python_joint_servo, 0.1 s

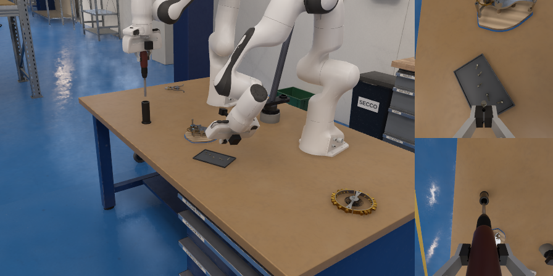R joints -23 -10 30 131 6 58 -100, 547 -293 321, 0 1 -100, -98 -22 0, 35. L joints -13 12 24 149 75 28 22, 470 244 89, 9 -55 -83, -98 9 -17, 2. Camera 1313 1358 713, -52 -76 -40, -83 56 2
right.servo_j([-0.406, -0.182, 0.523, 2.280, 0.110, 1.019, -1.738])
right.gripper.move(0.035)
left.servo_j([-0.229, 0.205, 0.423, 2.598, 1.305, 0.482, 0.392])
left.gripper.move(0.002)

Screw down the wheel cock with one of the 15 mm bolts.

right.servo_j([-0.408, -0.208, 0.597, 2.243, 0.133, 1.072, -1.660])
right.gripper.move(0.000)
left.servo_j([-0.381, 0.258, 0.387, 2.596, 1.483, 0.856, 0.214])
left.gripper.move(0.000)
